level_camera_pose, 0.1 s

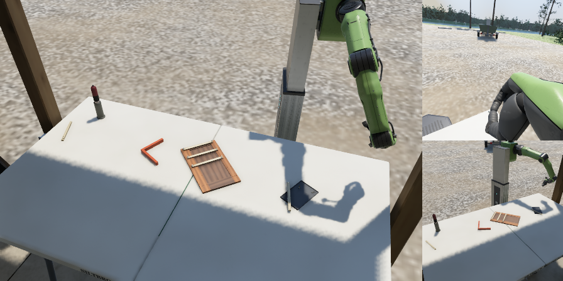R 691 1003 1144, -11 88 46, 91 -11 41, 0, tips 18 39 106, 19 52 108, 7 44 68, -10 41 61. Base. Camera 1197, -1 65 76, 100 1 0
R673751536489588546591489541000t500500500i500500500m500500500r500500500 B500500500

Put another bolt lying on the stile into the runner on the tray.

Rt500503499i500499499r500500501 B510500500
